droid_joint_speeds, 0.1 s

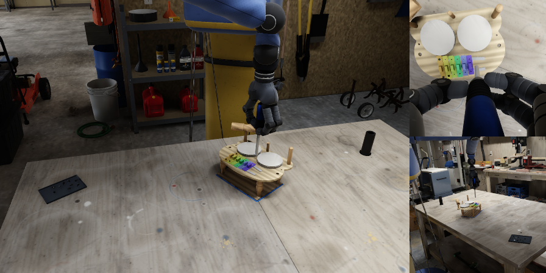R joints 88 -4 -109 89 -71 -2 136, 642 246 254, 0 0 -100, 67 74 0, 18, tips 0 -22 158, 15 18 160, -15 19 160. Torso joints 943. Base. Camera 1640 344 793, -83 -24 -50, -28 96 0

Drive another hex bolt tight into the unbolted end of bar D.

[-0.11, -0.01, -0.03, -0.13, 0.03, -0.05, 0.08, 0.98, 0.000, 0.000, 0.000, 0.000, 0.000, 0.000, 0.000, 0.000, 0.000, -0.002, 0.000, 0.000, 0.00]
